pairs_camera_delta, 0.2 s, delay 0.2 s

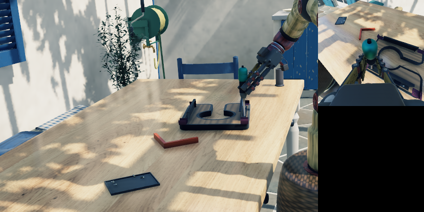R 336 -76 1834, -65 76 -4, -32 -22 92, 30. Base. Camera 591, -8 -96 -26

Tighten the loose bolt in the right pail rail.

position x=+0 y=+5 z=-1 rotation rx=+0.0 ry=-0.1 rz=+0.3 grip=-30 | base forward=+0 left=+0 turn_left=+0.0
